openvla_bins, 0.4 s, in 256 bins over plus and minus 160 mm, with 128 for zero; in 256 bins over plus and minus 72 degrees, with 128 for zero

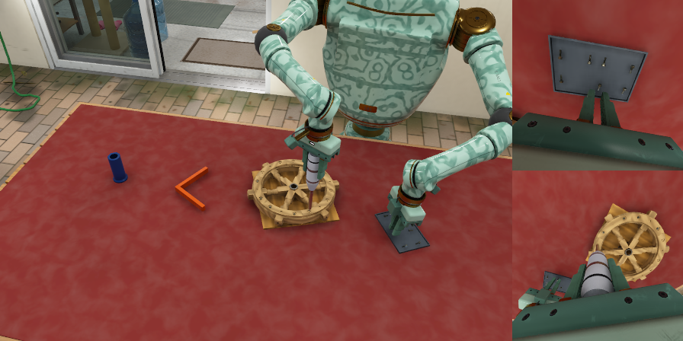R 154 -1 1143, 1 74 67, -74 -45 51, 37. L 395 166 1221, -9 74 67, 20 67 -72, 12. Base. Camera 985, -1 -73 -68

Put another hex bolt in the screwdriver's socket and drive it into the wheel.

130 132 131 128 128 128 63 128 134 134 127 127 127 28 128 128 128
